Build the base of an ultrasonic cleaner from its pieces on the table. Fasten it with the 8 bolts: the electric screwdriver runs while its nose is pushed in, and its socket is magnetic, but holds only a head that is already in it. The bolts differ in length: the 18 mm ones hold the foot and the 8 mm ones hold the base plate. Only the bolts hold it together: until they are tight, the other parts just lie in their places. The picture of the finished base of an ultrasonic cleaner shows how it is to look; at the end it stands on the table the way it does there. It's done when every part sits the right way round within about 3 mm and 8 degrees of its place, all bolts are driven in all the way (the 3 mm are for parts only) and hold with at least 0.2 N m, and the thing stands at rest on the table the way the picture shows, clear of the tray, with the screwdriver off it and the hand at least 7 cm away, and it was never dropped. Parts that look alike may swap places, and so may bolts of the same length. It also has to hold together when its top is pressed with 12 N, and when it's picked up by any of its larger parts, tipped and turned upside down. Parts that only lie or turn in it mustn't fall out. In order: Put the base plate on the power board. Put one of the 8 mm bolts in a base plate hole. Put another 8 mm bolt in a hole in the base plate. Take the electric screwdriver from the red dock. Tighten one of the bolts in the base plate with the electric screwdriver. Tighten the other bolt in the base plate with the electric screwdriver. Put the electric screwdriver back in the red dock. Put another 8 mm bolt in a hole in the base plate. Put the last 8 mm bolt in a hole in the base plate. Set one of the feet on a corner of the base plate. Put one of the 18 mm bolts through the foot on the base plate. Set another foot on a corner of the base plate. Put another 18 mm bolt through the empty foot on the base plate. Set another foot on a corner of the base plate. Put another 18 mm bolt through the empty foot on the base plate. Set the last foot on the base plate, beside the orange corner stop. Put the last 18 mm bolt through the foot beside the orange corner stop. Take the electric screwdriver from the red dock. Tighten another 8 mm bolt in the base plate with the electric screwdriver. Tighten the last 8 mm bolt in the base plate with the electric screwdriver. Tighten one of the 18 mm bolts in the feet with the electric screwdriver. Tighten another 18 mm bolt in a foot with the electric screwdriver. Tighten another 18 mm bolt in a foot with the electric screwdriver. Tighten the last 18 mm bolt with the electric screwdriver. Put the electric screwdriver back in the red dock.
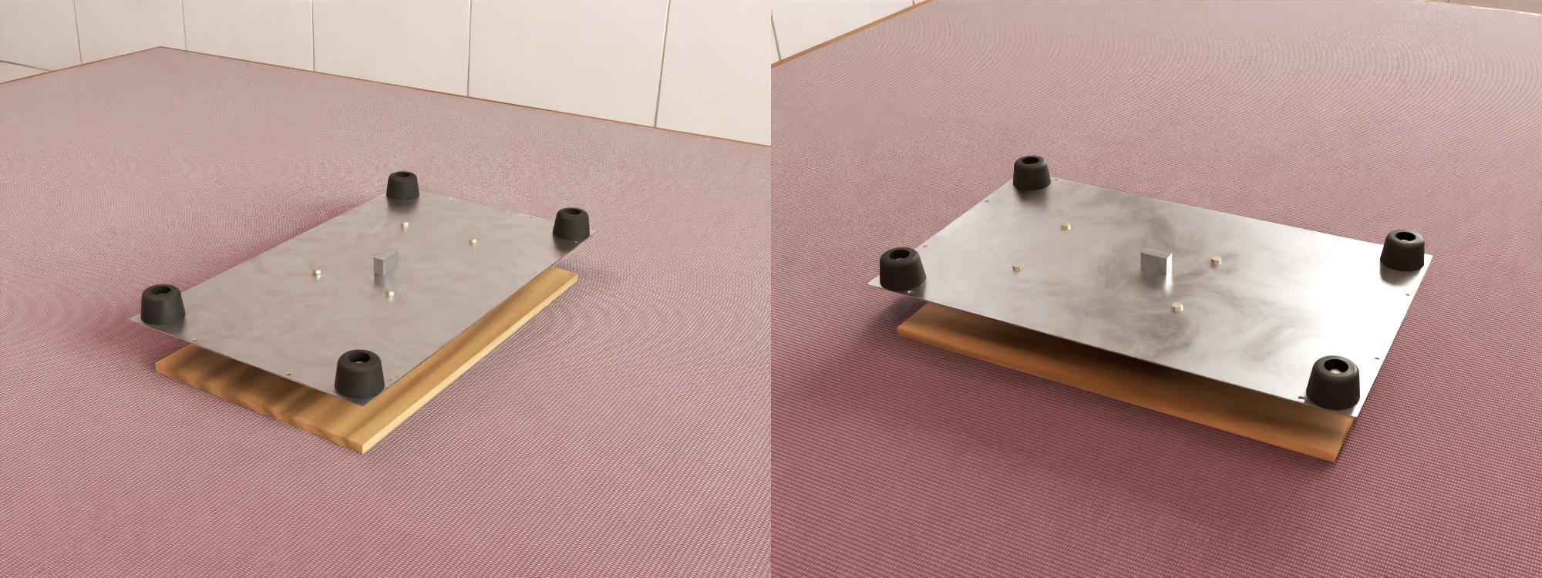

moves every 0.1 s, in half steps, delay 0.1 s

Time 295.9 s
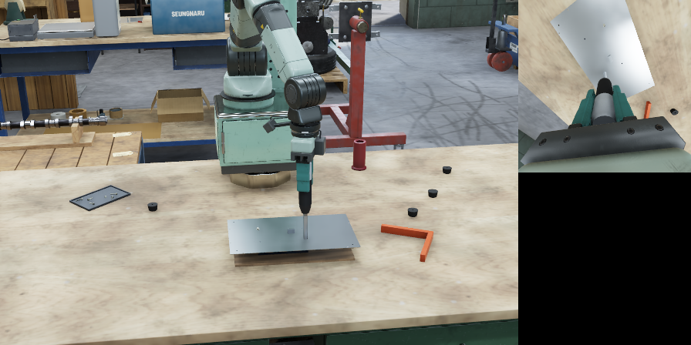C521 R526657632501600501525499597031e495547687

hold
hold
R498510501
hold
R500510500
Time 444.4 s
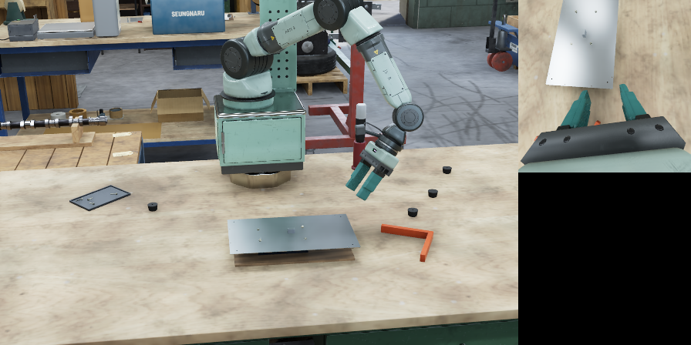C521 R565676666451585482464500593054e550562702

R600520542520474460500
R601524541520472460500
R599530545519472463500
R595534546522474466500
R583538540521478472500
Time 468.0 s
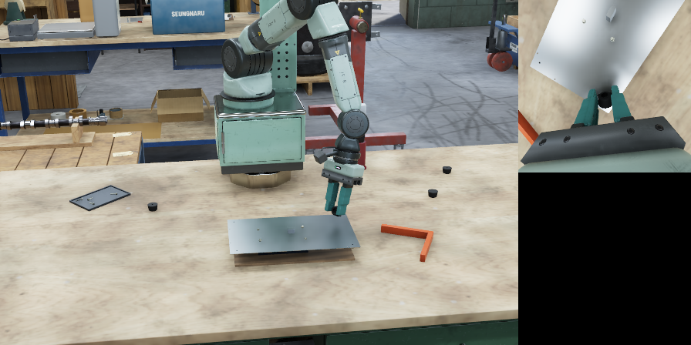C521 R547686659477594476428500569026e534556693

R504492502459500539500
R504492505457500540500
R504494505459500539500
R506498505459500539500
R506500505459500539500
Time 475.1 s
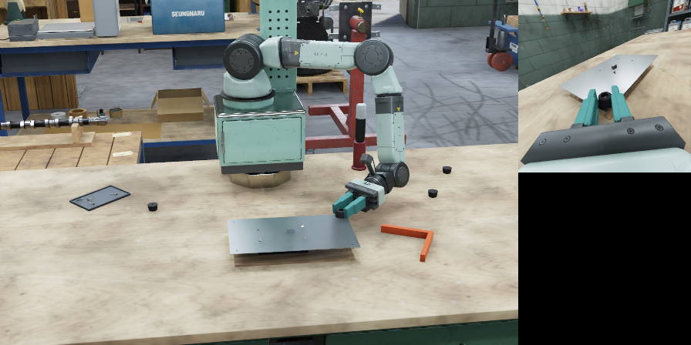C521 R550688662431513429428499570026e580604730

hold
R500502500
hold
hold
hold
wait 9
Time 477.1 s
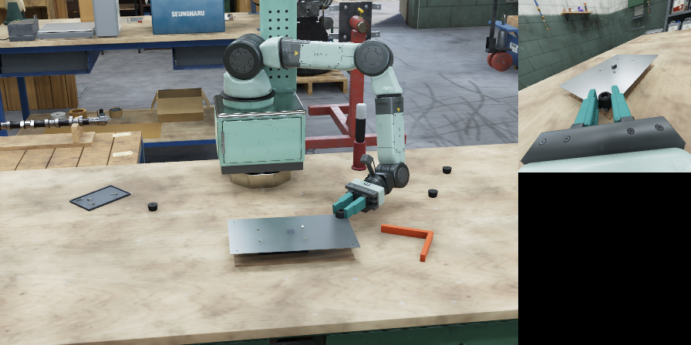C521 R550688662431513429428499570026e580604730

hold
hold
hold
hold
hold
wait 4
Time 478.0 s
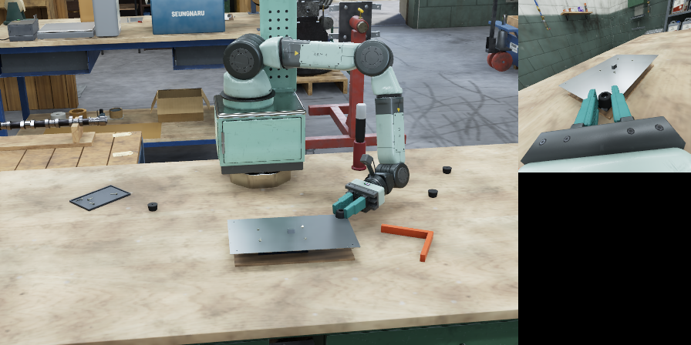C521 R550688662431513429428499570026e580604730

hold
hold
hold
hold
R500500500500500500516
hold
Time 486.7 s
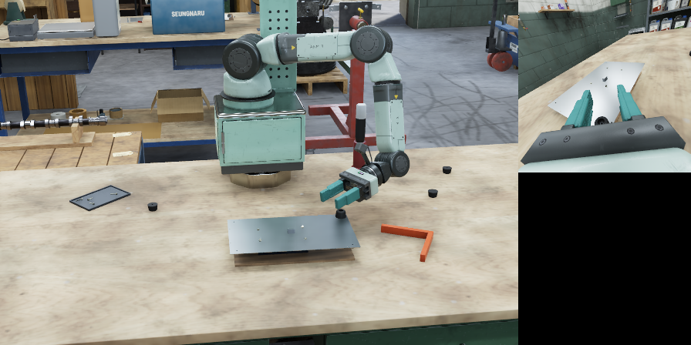C521 R540678660419520444443499582045e577593724

R401482482510556483500
R400484483508558481500
R405488484506556481500
R411490482503554480500
R408490484501556482500
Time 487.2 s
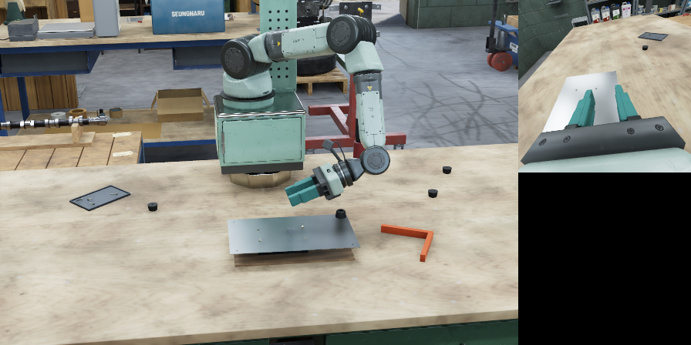C521 R514674656408538493492498600038e559581700

R412494489498556481496
R411496495496556481500
R414498499496556481495
R412498503494556482500
R406496505490556483500
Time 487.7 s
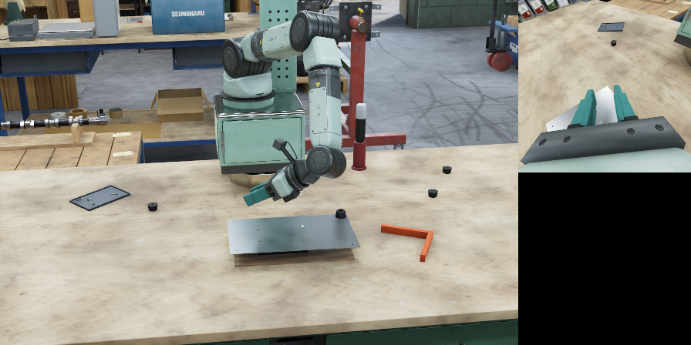C521 R488673654428556542548497587033e529575679

R408498511488556484500
R415498517488554487500
R416498521486556488500
R415502524483556488497
R419502526483554490507
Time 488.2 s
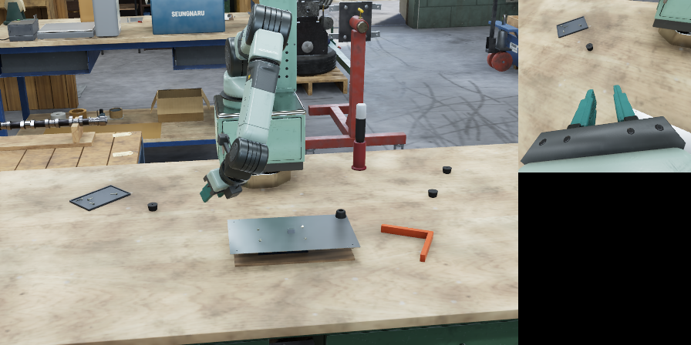C521 R466672658461569561583498555033e506571673

R419500531484556492500
R421502537482556493500
R422504539479556496500
R427506540479554498500
R430506543480554500500
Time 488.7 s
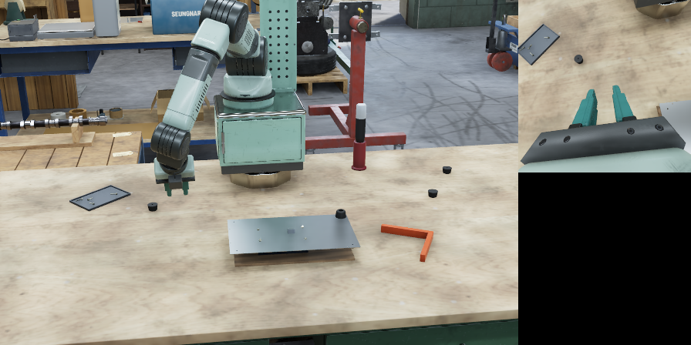C521 R442673668502582557600498500030e475564677

R433504543482554503500
R432504546481556504500
R436506548482556506500
R441510552483554508500
R444512555483556510500
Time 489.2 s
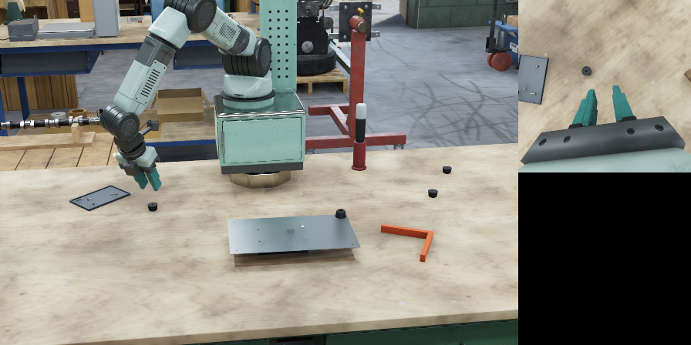C521 R426675680521590538589498455030e459559684

R446512561484556512500
R448514564488554514500
R449516569489556516500e457488540
R453518568489556516500
R455520567490554517500
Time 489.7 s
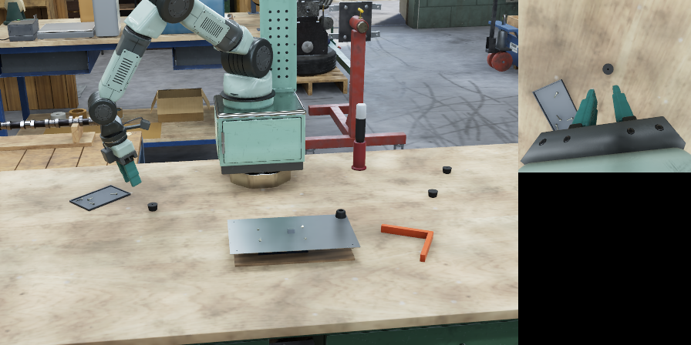C521 R411679697523597513553499415030e445555696

R457520565493554518500
R456522568494554519500
R456526571497554520500
R455528574500556520500
R463532563500548517500
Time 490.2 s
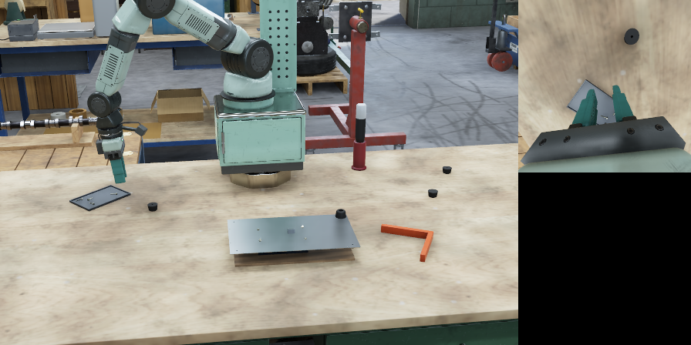C521 R398686718506600500498500400030e430555711

R472536549502538513500
R484538529503522508500
R493534510
R499518498498500501500
hold
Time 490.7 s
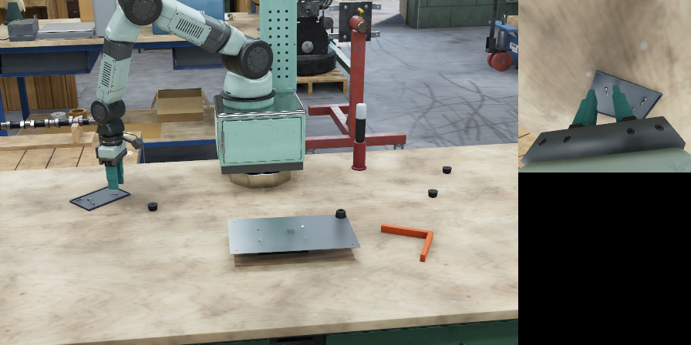C521 R393695725500600500480500402030e423560717

R500500500
hold
R500500500
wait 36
R500502500500500500480
R500510497
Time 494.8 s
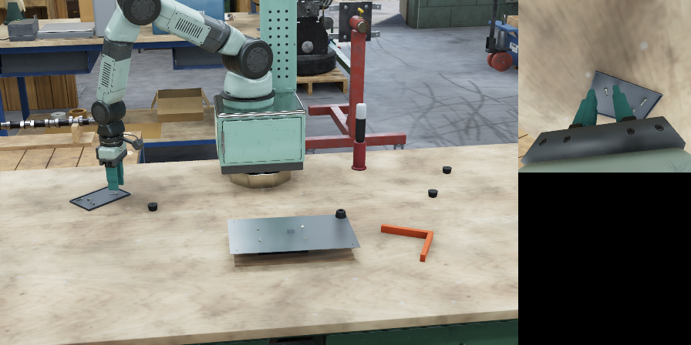C521 R393695725500600500480500402030e423560717

R499520496
R499520498
R500512500
hold
hold
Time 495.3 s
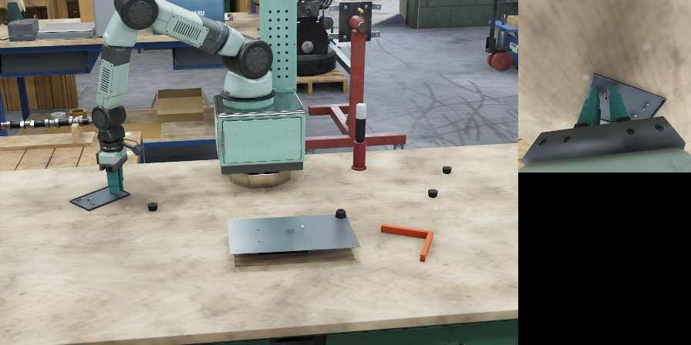C521 R393698725500600500480500402010e421563717

hold
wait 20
R500504500
R500508500
R500508500
R500508500
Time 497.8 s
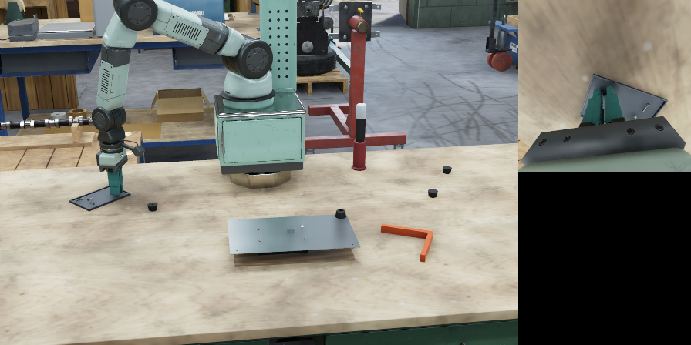C521 R393699725500600500481500402010e420564718

R500508500
R500506500
R500504500
hold
R500502500
R500500500
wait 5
Re492498516
hold
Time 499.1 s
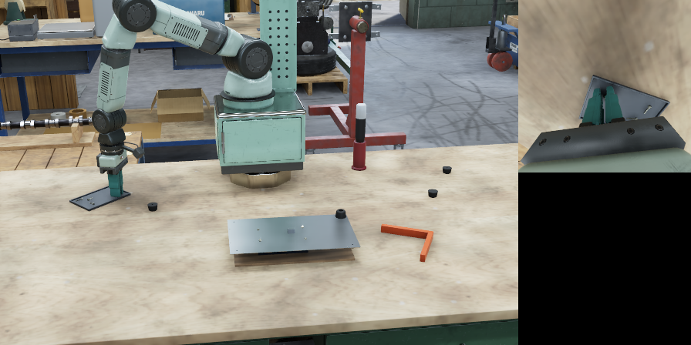C521 R393701725500600500480500402010e419564719

hold
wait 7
R500498500
hold
R500500500500500500497
R500500500
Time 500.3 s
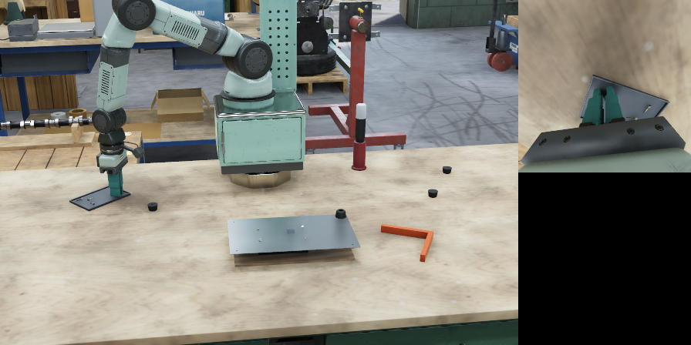C521 R393700725500600500480500402010e419564720

R500500500500500500497
hold
hold
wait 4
Re497498510
hold
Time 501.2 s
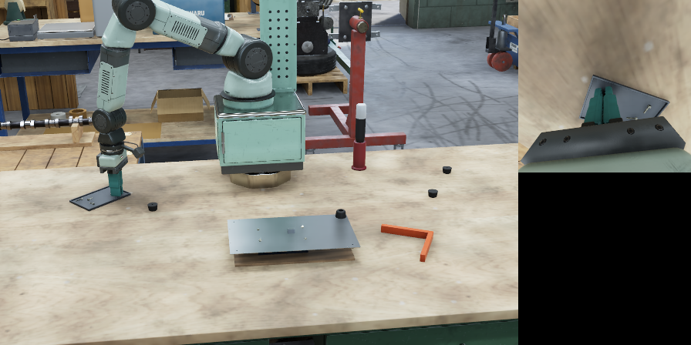C521 R393700725500600500480500402006e419564720

hold
hold
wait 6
R500496500
R498494501
R488496504
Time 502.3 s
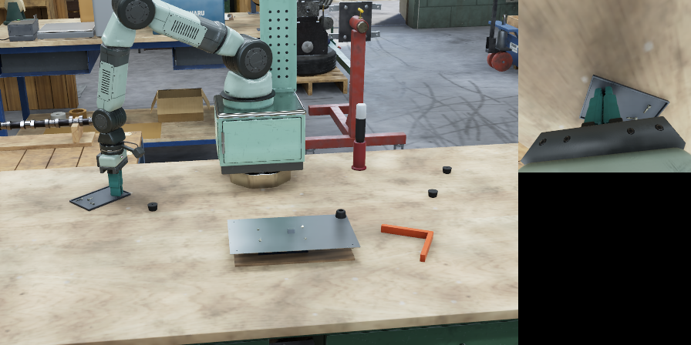C521 R393700725500600500480500402006e418563721

R481500504
R487502502
R496504501
hold
R500502500500500500506
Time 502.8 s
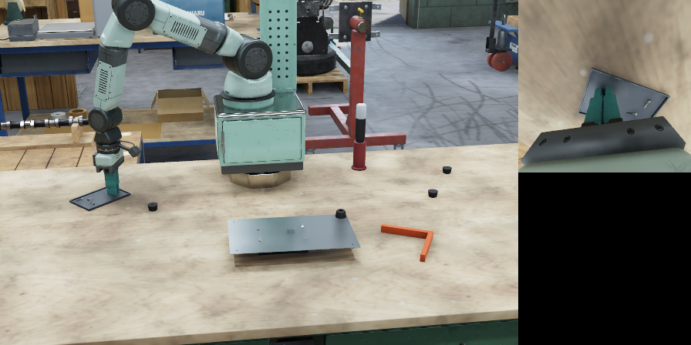C521 R391700726500600500480500402006e418565721

hold
hold
hold
R500498500
R500492500
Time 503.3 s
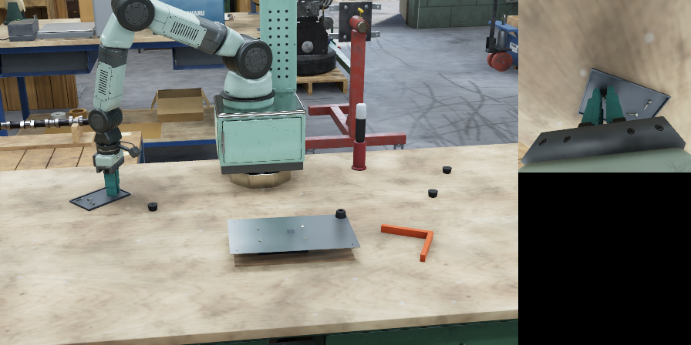C521 R391700725500600500480500402012e418565721

R503486500
R509490498
R513496498500500500512
R513500498
R510500497
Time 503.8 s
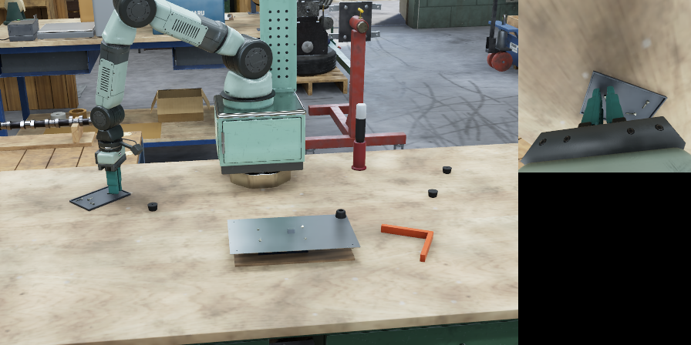C521 R393698725500600500480500402018e419562721

R506500498
hold
hold
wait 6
Re495498514
hold
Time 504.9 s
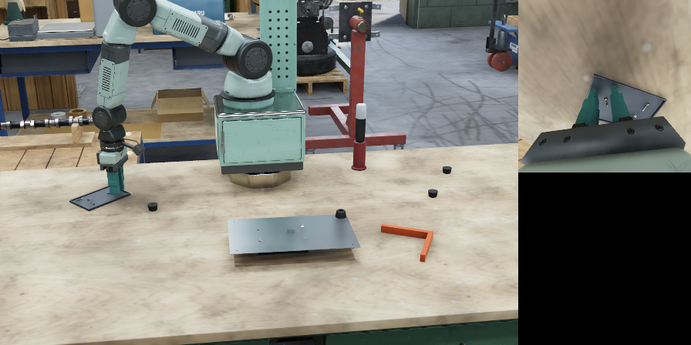C521 R394698725500600500481500402024e419562721

hold
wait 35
R500500500500500500487
hold
R500500500500498500500
R501504502
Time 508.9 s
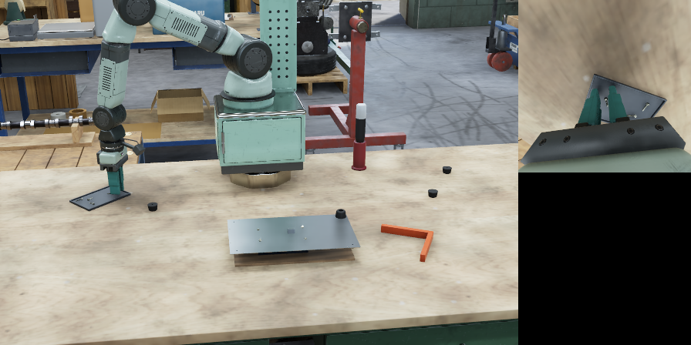C521 R394698725500600500481500402011e419562723

R500506503
R498508501
R499510498
R500508500
R500504500
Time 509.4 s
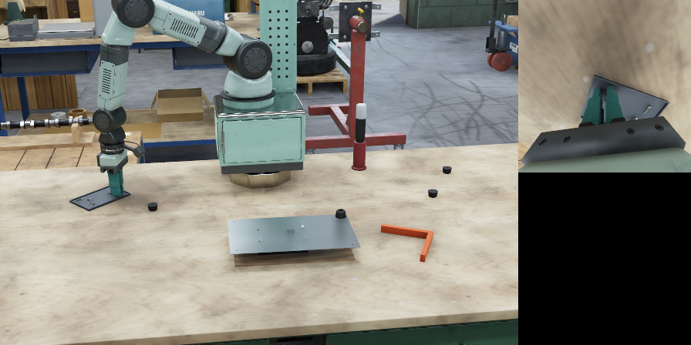C521 R394700725500600500481500402011e418563723

R500504500
hold
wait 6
Re496500511
hold
hold
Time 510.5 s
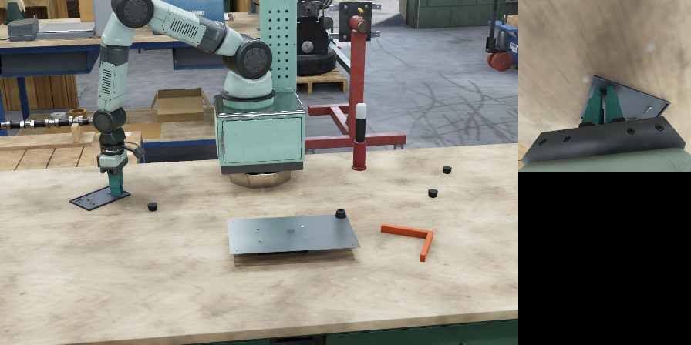C521 R394701725500600500481500402011e417564724

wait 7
R500500500
hold
R500498500
hold
R500498500500500500497
hold
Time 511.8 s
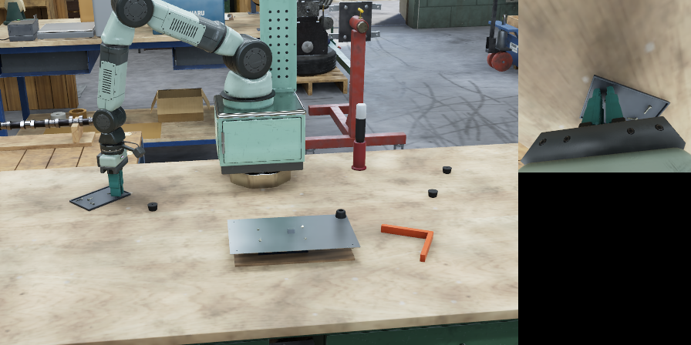C521 R394700725500600500481500402011e417563724

hold
R501500502500500500497
hold
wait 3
R499500498500500500508
hold
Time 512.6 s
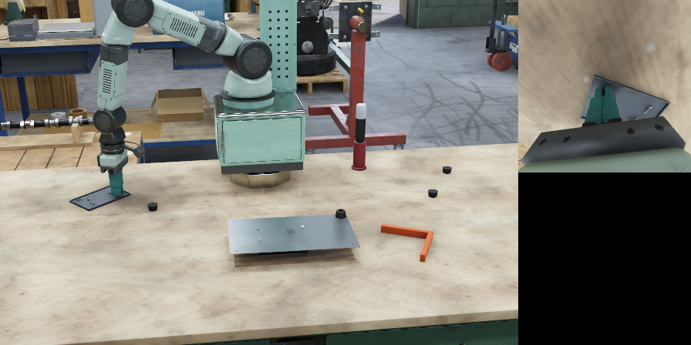C521 R394700725500600500481500402005e417563725

hold
hold
R501500502500500500508
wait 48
R500498500500500500505
R500482497
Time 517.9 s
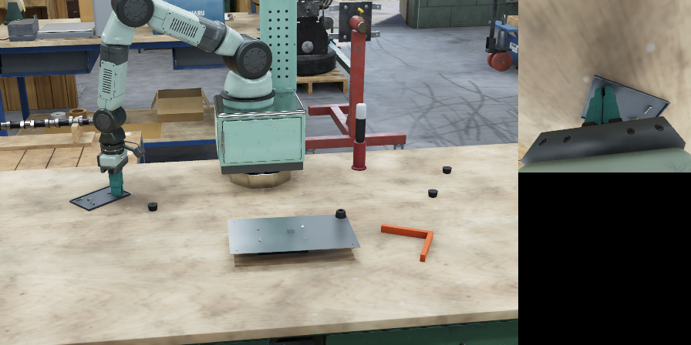C521 R394700725500600500481500402006e417563725

R504462495499496498500
R520452477500480493500e532460486
R541450454499462486500
R551454439501454482500
R553460430503448480500
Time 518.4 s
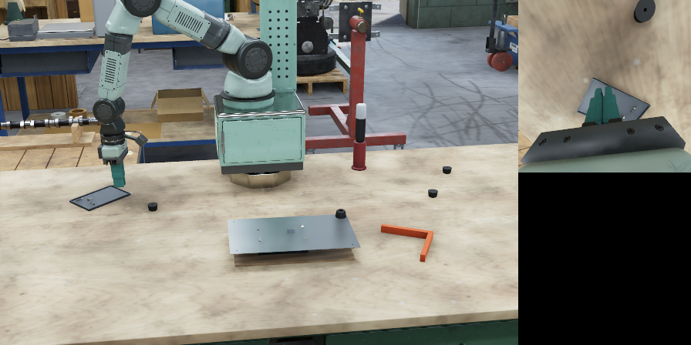C521 R400689718507600500501500400005e426554719

R553464425504446479500
R552466426506446478500
R551470429509444478500
R553474430510444480500
R552476436512446483500
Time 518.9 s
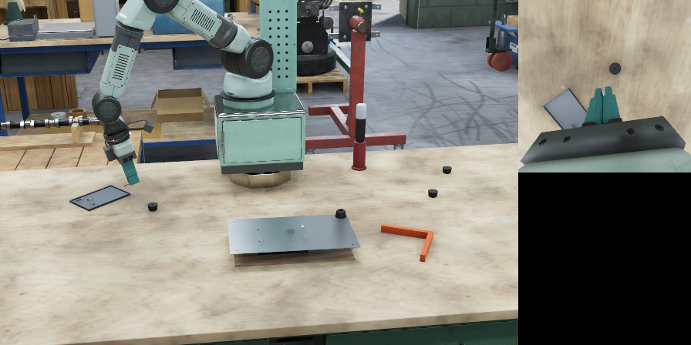C521 R413680700522597512547500411005e437552707

R556476438515444484500
R560476440516444485500
R561478444516446488500
R565480443519444488500
R565482443520444490500
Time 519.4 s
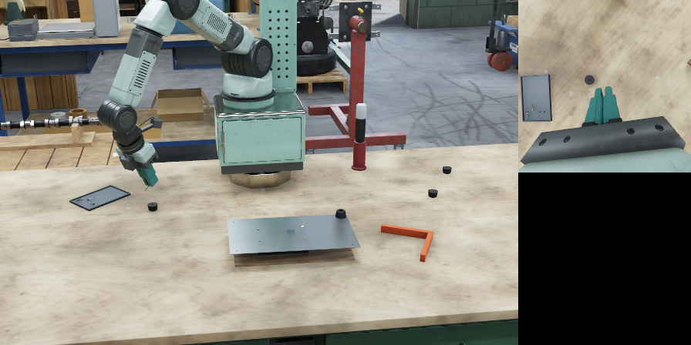C521 R431673681522589540588500452005e453555690

R570486447520444493500
R575488451521442494500
R579488453522444499500
R582490453523446500500
R583490457521446502500
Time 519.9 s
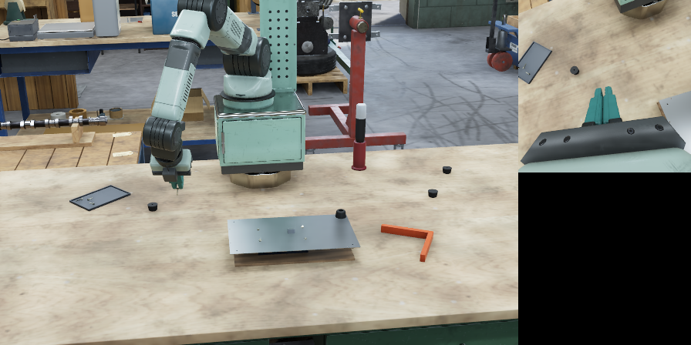C521 R451669667498578563600500504005e474562678

R582490463521444504500
R588490464520444507500
R589494465520444510500
R590494473518444511500
R596494480517444512500
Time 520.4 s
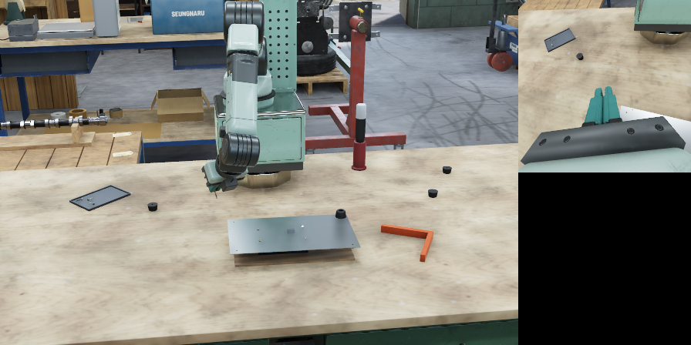C521 R475667657459563566584500553005e500569673

R595496486515446514500
R594498489514446515500
R593500497510448517500
R596502505509450518500
R595504513508454517500
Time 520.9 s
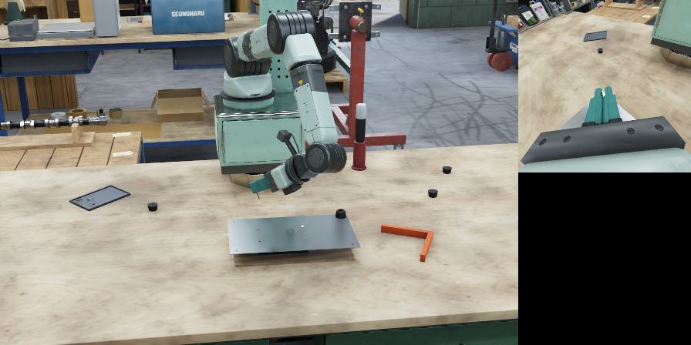C521 R501666655423547542548500588005e528576678

R596506520506456515500
R590506523504458515500
R595506523504456515500
R598508514503456518500
R607512502500452520500
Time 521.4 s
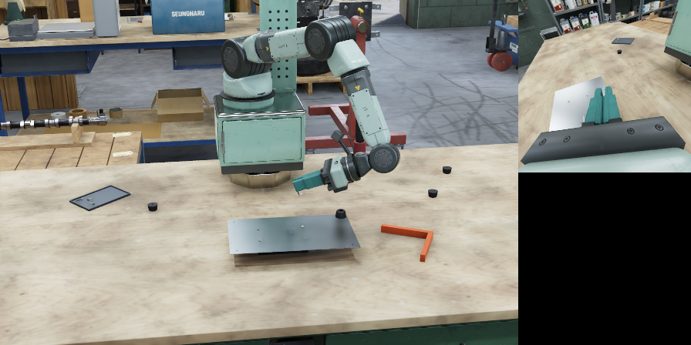C521 R524667660407534511512500599005e547581688

R606516488497450520500
R604520479496448518500
R588526481495454516500
R572530486495460514500
R540530493496476508500
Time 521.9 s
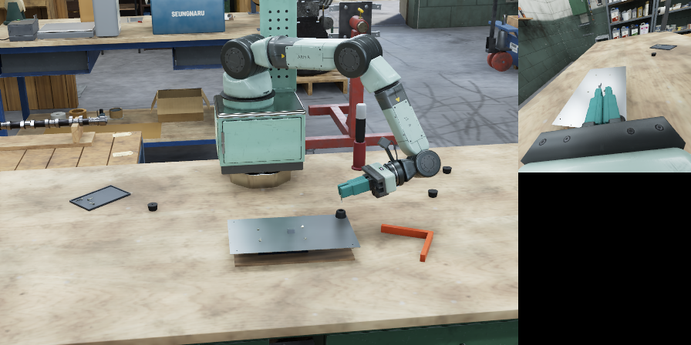C521 R553673657408516464463499593005e568600705

R512528499
R500518500
hold
R499500498500500500500
hold
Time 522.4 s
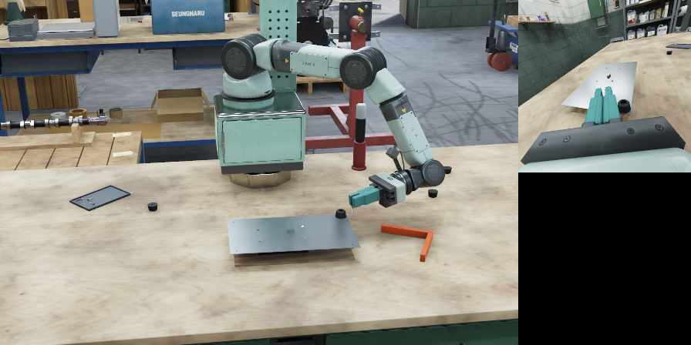C521 R557678656411513457457500590005e569604707

hold
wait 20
R495500506
R478502521
R468502531
R474500525
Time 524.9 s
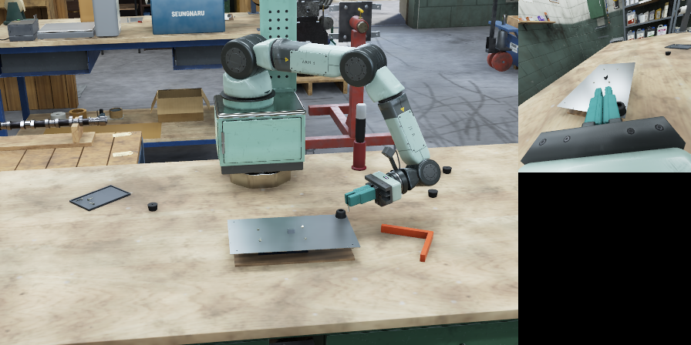C521 R552678660411513457457500590005e569601707

R485500516
R492504509
R495506504
R498508501
R500508500
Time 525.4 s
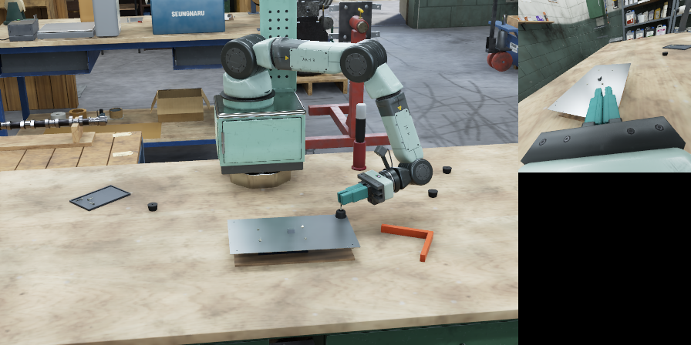C521 R550679662411513457457500590005e569600707

hold
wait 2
R500500500
Re506500508
hold
hold
